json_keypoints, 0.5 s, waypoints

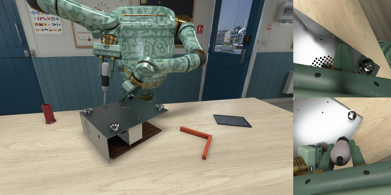R 385 -212 255, 27 -18 -95, -22 -97 12, 31. L 336 -156 121, -34 -54 -77, -85 53 0, 0. Base. Camera 980 -120 364, -93 13 -35, 14 99 -1
{"right": {"points": [353.2, -190.2, 368.6, 391.0, -187.5, 251.9, 379.6, -236.8, 258.2]}, "left": {"points": [376.2, -90.9, 213.6, 327.2, -151.0, 121.4, 344.1, -161.6, 121.5]}, "base": [0.0, 0.0, 0.000]}

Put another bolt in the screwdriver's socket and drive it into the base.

{"right": {"points": [355.1, -179.7, 360.4, 390.9, -184.7, 244.1, 382.6, -224.2, 250.4]}, "left": {"points": [374.8, -92.4, 201.5, 326.5, -152.6, 109.1, 343.6, -163.0, 109.1]}}
